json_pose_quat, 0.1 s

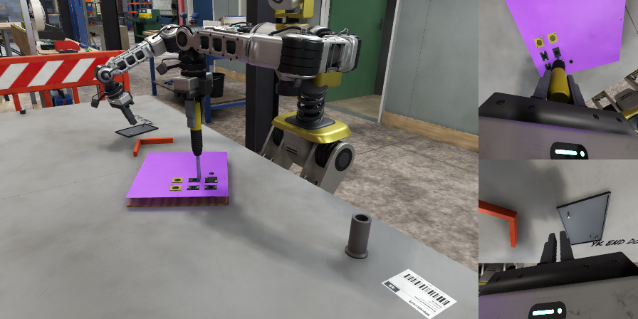R 436 -462 64, -40 2 -92, 18 -98 -9, 9. L 429 86 204, 0 0 -100, -87 -50 0, 30. Base. Camera 836 921 485, -50 -77 -39, -84 55 0
{"right": {"position": [0.436, -0.462, 0.064], "rotation": [0.028, -0.974, -0.098, 0.202], "gripper": 0.009}, "left": {"position": [0.429, 0.086, 0.204], "rotation": [0.002, -0.866, 0.499, 0.001], "gripper": 0.030}, "base": [0.000, 0.000, 0.000]}

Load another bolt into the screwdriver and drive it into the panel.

{"right": {"position": [0.436, -0.482, 0.052], "rotation": [-0.011, -0.976, -0.068, 0.208]}, "left": {"position": [0.428, 0.086, 0.206], "rotation": [-0.001, -0.866, 0.499, 0.000], "gripper": 0.020}}
